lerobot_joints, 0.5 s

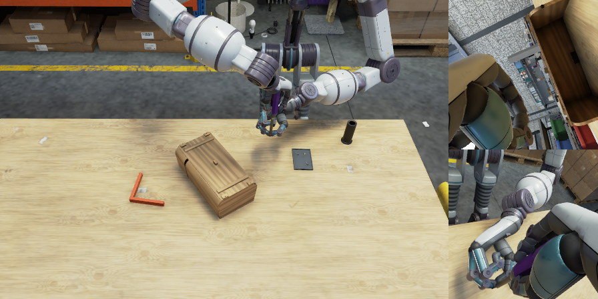R joints 102 50 -106 110 123 -69 -81, 500 -142 307, 2 -4 -100, -64 77 -5, 21, tips 22 36 153, 33 77 154, 9 79 154. L joints 15 26 -57 117 -39 -18 -20, 503 -142 178, 98 -17 -12, 15 98 -14, 0, tips 26 -49 133, 28 -66 136, 9 -55 79. Torso joints 567. Base. Camera 1587 -331 1260, -68 1 -73, 1 100 1
{"right_j1.pos": 101.6, "right_j2.pos": 50.5, "right_j3.pos": -106.3, "right_j4.pos": 110.1, "right_j5.pos": 123.2, "right_j6.pos": -68.8, "right_j7.pos": -81.0, "right_grip.pos": 18, "right_thumb_x.pos": 21.8, "right_thumb_y.pos": 36.4, "right_thumb_z.pos": 153.2, "right_index_x.pos": 33.3, "right_index_y.pos": 76.9, "right_index_z.pos": 154.1, "right_middle_x.pos": 9.2, "right_middle_y.pos": 79.0, "right_middle_z.pos": 154.0, "left_j1.pos": 15.4, "left_j2.pos": 26.1, "left_j3.pos": -57.4, "left_j4.pos": 116.7, "left_j5.pos": -39.3, "left_j6.pos": -18.0, "left_j7.pos": -19.8, "left_grip.pos": 0, "left_thumb_x.pos": 25.6, "left_thumb_y.pos": -49.4, "left_thumb_z.pos": 133.4, "left_index_x.pos": 28.1, "left_index_y.pos": -65.6, "left_index_z.pos": 135.6, "left_middle_x.pos": 8.8, "left_middle_y.pos": -55.3, "left_middle_z.pos": 79.0, "t1.pos": 567.0, "forward.pos": 0.0, "left.pos": 0.0, "turn_left.pos": 0.0}

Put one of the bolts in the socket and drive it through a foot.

{"right_j1.pos": 101.8, "right_j2.pos": 50.3, "right_j3.pos": -107.1, "right_j4.pos": 109.9, "right_j5.pos": 123.3, "right_j6.pos": -68.2, "right_j7.pos": -81.4, "right_grip.pos": 5, "right_thumb_x.pos": 21.9, "right_thumb_y.pos": 42.5, "right_thumb_z.pos": 151.9, "right_index_x.pos": 33.1, "right_index_y.pos": 75.6, "right_index_z.pos": 153.9, "right_middle_x.pos": 9.2, "right_middle_y.pos": 74.7, "right_middle_z.pos": 152.8, "left_j1.pos": 15.6, "left_j2.pos": 26.2, "left_j3.pos": -57.5, "left_j4.pos": 116.9, "left_j5.pos": -39.1, "left_j6.pos": -18.2, "left_j7.pos": -19.9, "left_grip.pos": 0, "left_thumb_x.pos": 24.0, "left_thumb_y.pos": -52.6, "left_thumb_z.pos": 131.2, "left_index_x.pos": 28.7, "left_index_y.pos": -61.9, "left_index_z.pos": 133.6, "left_middle_x.pos": 8.8, "left_middle_y.pos": -55.3, "left_middle_z.pos": 81.0, "t1.pos": 567.0, "forward.pos": 0.0, "left.pos": 0.0, "turn_left.pos": 0.0}
